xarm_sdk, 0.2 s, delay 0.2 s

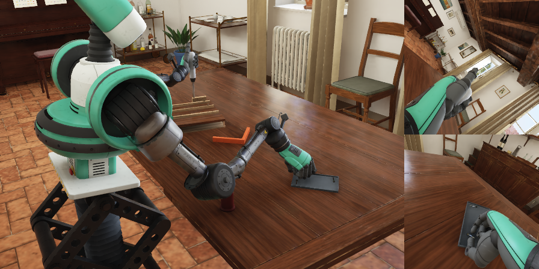R 623 -181 7, 20 14 -97, 47 -88 -3, 2, tips 17 34 107, 18 60 108, 6 44 74, -10 40 66, -21 39 60. L 704 600 274, 96 -17 24, -15 -98 -11, 0, tips 69 -94 79, 21 -34 76, 5 -28 65, -11 -27 62, -27 -31 68. Base. Camera -230 -1033 706, 44 79 -41, 86 -50 -4
right.set_servo_cartesian([623.2, -181.2, 7.2, -178.5, -14.2, 27.9])
right.set_gripper_position(21)
right.move_thumb(16.9, 34.4, 107.1)
right.move_index(18.0, 60.0, 108.3)
right.move_middle(6.2, 43.6, 74.4)
right.move_ring(-10.2, 40.3, 66.2)
right.move_little(-21.5, 39.0, 59.8)
left.set_servo_cartesian([704.1, 599.8, 274.1, -23.8, -74.8, -165.4])
left.set_gripper_position(0)
left.move_thumb(69.0, -93.8, 78.7)
left.move_index(21.2, -34.5, 76.4)
left.move_middle(5.3, -28.5, 65.3)
left.move_ring(-10.8, -26.8, 61.5)
left.move_little(-26.9, -31.5, 67.7)
base.move(0.0, 0.0, 0.0)

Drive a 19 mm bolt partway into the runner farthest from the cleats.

right.set_servo_cartesian([625.0, -183.1, -2.4, -178.5, -14.2, 30.4])
right.set_gripper_position(24)
right.move_thumb(16.8, 34.5, 107.1)
right.move_index(17.9, 60.4, 108.0)
right.move_middle(6.1, 44.1, 74.2)
right.move_ring(-10.5, 40.4, 65.7)
right.move_little(-21.3, 39.3, 59.8)
left.set_servo_cartesian([704.1, 599.7, 266.8, -23.3, -74.8, -166.0])
left.move_thumb(64.4, -95.4, 80.5)
left.move_index(21.2, -34.4, 70.4)
left.move_middle(5.1, -30.9, 59.4)
left.move_ring(-11.0, -28.1, 56.9)
left.move_little(-27.2, -32.6, 63.7)
base.move(0.0, -0.1, 0.0)
